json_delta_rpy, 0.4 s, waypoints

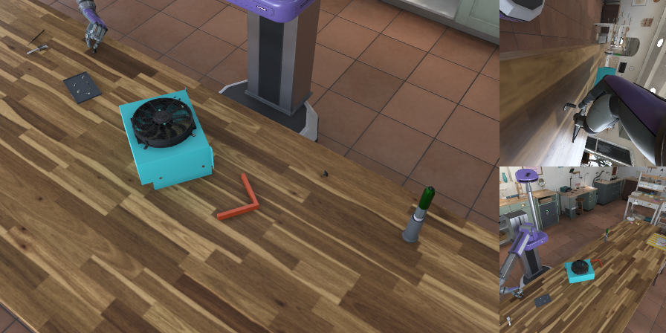R 529 -434 35, 76 19 -62, -23 97 0, 0, tips 15 35 122, 16 61 122, 6 36 87, -9 31 78, -18 32 70. Base. Camera 1531 1063 1344, -51 -37 -77, -59 81 0

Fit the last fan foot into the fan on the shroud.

{"arm": {"position": {"x": -2.3, "y": 9.6, "z": 0.6}, "rotation": {"roll": -0.3, "pitch": -0.4, "yaw": 0.1}, "thumb": {"thumb_x": 0.1, "thumb_y": -0.4, "thumb_z": -0.2}, "index": {"index_x": -0.2, "index_y": 0.1, "index_z": -0.1}, "middle": {"middle_x": -0.2, "middle_y": -0.5, "middle_z": 0.2}, "ring": {"ring_x": 0.4, "ring_y": -0.5, "ring_z": -0.5}, "little": {"little_x": 0.3, "little_y": -0.1, "little_z": 1.0}}, "base": {"forward": -0.1, "left": -0.5, "turn_left": 0.0}}
